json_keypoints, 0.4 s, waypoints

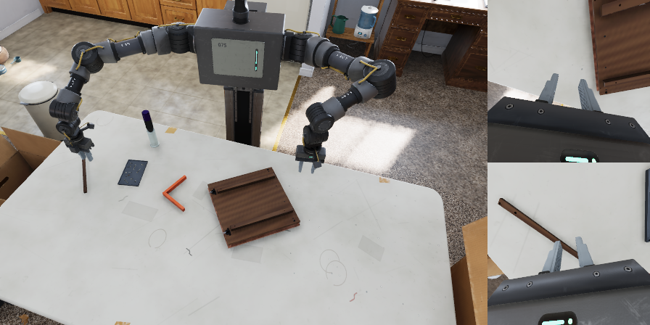R 441 -662 59, 0 0 -100, 16 99 0, 27. L 450 331 153, -1 0 -100, 0 -100 0, 40. Base. Camera 1302 173 1166, -64 -8 -76, -13 99 1
{"right": {"points": [441.0, -661.1, 178.9, 437.4, -684.9, 59.0, 444.9, -638.2, 58.8]}, "left": {"points": [450.6, 330.5, 272.9, 449.9, 300.9, 152.9, 449.8, 360.6, 153.0]}, "base": [0.0, 0.0, 0.000]}

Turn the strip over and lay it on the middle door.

{"right": {"points": [464.1, -683.6, 154.4, 474.2, -705.1, 34.4, 454.3, -662.2, 34.3]}, "left": {"points": [450.5, 330.6, 272.4, 449.6, 301.0, 152.3, 449.6, 360.7, 152.4]}}
